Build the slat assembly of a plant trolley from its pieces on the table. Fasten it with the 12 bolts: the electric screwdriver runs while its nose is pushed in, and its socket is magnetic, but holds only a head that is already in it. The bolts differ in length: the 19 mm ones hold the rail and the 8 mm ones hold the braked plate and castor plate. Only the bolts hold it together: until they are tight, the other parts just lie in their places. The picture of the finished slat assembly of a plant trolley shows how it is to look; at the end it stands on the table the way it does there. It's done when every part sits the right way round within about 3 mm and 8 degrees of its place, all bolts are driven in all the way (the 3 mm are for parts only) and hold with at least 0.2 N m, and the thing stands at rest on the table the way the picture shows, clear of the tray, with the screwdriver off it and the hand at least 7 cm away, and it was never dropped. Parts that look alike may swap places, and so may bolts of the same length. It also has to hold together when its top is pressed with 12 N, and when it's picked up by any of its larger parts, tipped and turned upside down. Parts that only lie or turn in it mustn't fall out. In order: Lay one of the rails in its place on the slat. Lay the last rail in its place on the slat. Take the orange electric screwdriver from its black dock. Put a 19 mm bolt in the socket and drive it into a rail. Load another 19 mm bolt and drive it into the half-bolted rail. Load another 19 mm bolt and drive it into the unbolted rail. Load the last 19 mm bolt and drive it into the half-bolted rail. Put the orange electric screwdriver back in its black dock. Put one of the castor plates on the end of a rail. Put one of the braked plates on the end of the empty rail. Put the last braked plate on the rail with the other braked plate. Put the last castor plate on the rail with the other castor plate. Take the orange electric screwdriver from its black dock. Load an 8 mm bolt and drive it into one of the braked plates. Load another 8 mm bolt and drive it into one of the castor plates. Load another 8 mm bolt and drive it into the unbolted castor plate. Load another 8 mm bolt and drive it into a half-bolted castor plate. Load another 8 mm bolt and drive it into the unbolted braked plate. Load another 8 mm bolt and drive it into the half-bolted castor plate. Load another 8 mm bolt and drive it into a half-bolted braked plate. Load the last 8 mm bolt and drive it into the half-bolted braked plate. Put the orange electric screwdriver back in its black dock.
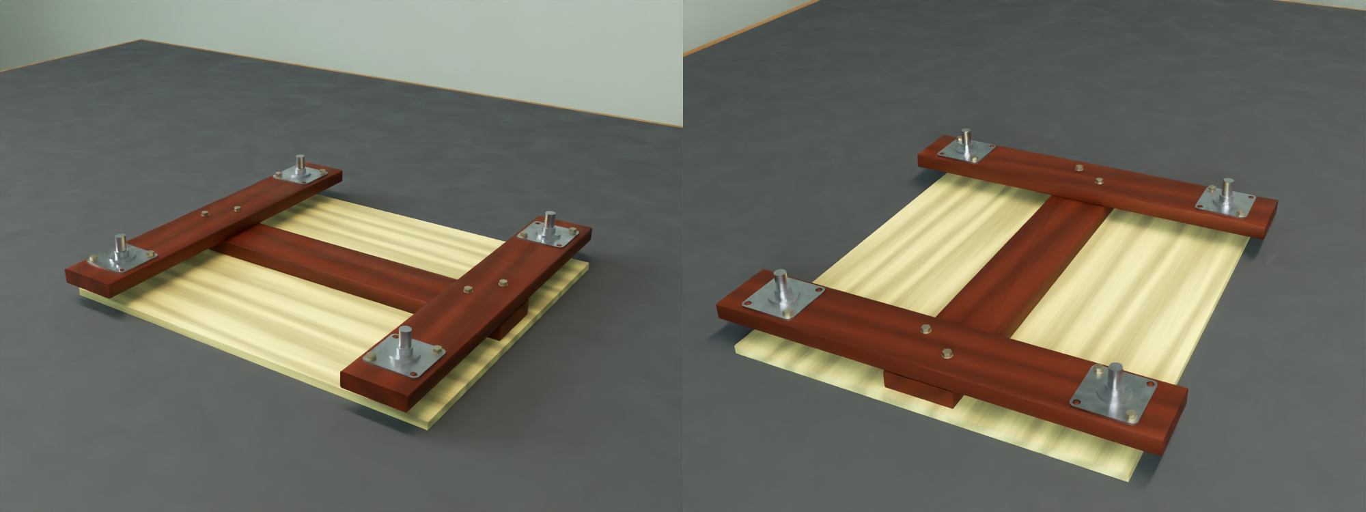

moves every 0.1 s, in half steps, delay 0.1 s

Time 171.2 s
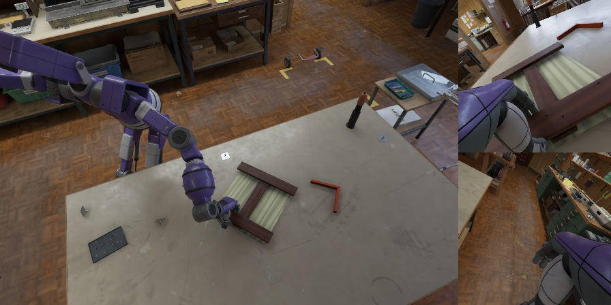C553 R243708392500600501494500400069t515505624i521588626m504588625r487589622e221663487 L491770369512599493447500415042t515478624i521422625m504421625r487420622e446697417

L501504502
L501502502r500504499
L498502501
hold
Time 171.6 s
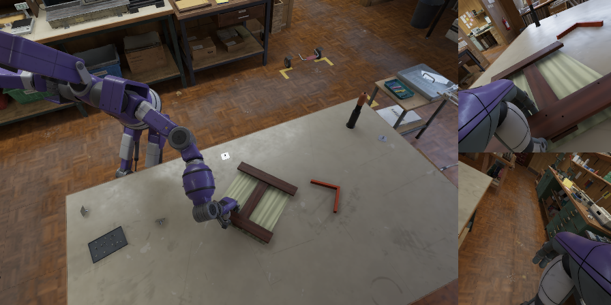C553 R243708392500600501494500400069t515505624i521588626m504588625r487589622e221663487 L491772370512599493447500415042t515478624i521422625m504421625r487420622e446698417

L496500497
hold
L500500496
hold
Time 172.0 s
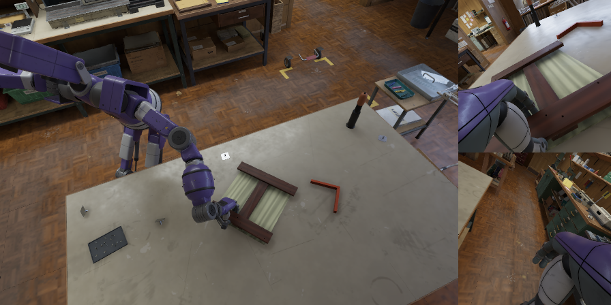C553 R243708392500600501494500400069t515505624i521588626m504588625r487589622e221663487 L491772369512599493447500415042t515478624i520422625m504421625r487420622e446698417

L504500498
L505500502
L504500503
L502500504
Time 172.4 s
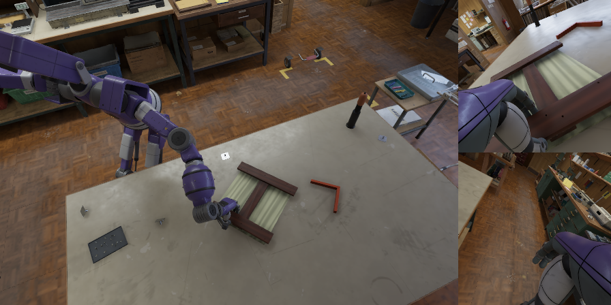C553 R243708392500600501494500400069t515505624i521588626m504588625r487589622e221663487 L491772369512599493447500415042t515478624i520422625m504421625r487420622e446699416

L499500503
L496500502
L497500499
L499502498t502472491
